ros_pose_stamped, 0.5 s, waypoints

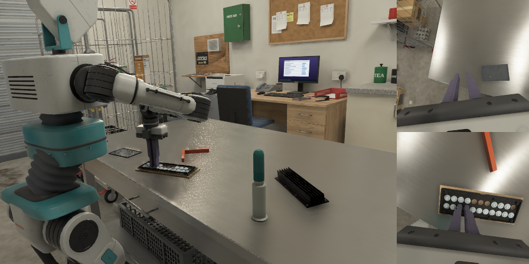R 375 -75 29, 0 0 -100, 18 -98 0, 10. L 471 368 251, 31 23 -92, 8 -97 -21, 21. Base. Camera -490 -983 472, 77 59 -25, 60 -80 -6
right_pose: {position: {x: 0.3746, y: -0.0748, z: 0.0293}, orientation: {x: -0.996, y: -0.092, z: 0.000, w: 0.001}}
right_gripper: {position: 0.0099}
left_pose: {position: {x: 0.4711, y: 0.3680, z: 0.2509}, orientation: {x: -0.981, y: -0.024, z: -0.158, w: 0.112}}
left_gripper: {position: 0.0215}
base: {forward: 0.0000, left: 0.0000, turn_left: 0.000}

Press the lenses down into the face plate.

right_pose: {position: {x: 0.3713, y: -0.0670, z: 0.0323}, orientation: {x: -0.996, y: -0.092, z: -0.001, w: 0.001}}
right_gripper: {position: 0.0103}
left_pose: {position: {x: 0.4714, y: 0.3678, z: 0.2505}, orientation: {x: -0.981, y: -0.024, z: -0.158, w: 0.111}}
base: {forward: 0.0000, left: 0.0001, turn_left: 0.000}
